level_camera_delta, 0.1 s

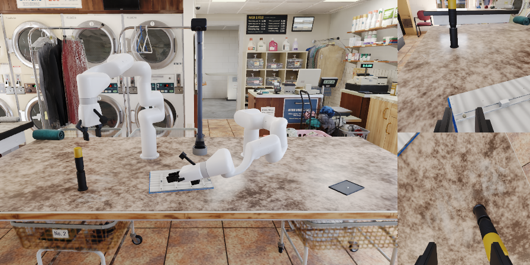R -508 353 1228, 0 100 1, -53 1 -85, 60. L -124 550 1175, -94 31 16, 17 1 98, 26. Camera 627, 0 27 96, 100 0 0

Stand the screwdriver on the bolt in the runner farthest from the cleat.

R463510487499510500500 L500500500
